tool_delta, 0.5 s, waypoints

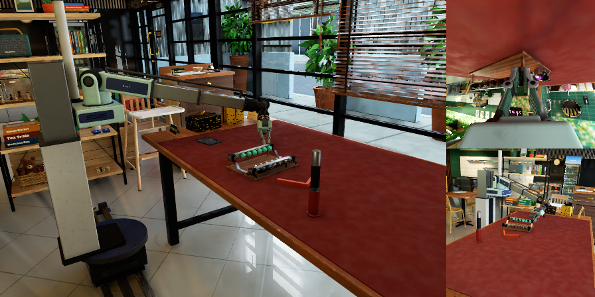R 204 537 1685, 2 75 -67, 100 -1 2, 8. Base. Camera 593, -1 31 95, 100 4 0

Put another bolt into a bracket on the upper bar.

R500500500500500500515 B500500500
